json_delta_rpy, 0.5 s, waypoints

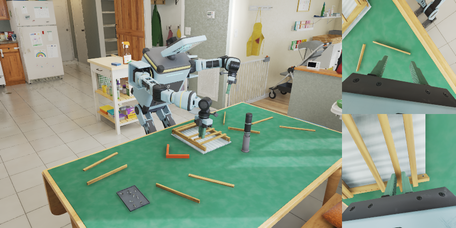R 680 -212 65, -1 -8 -100, 100 -5 0, 15. L 443 307 183, 6 -33 -94, -63 72 -30, 59. Base. Camera 1703 -1288 804, -72 59 -37, 63 77 0

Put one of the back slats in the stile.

{"right": {"position": {"x": -0.7, "y": -1.1, "z": -2.4}, "grip": 0.00}}
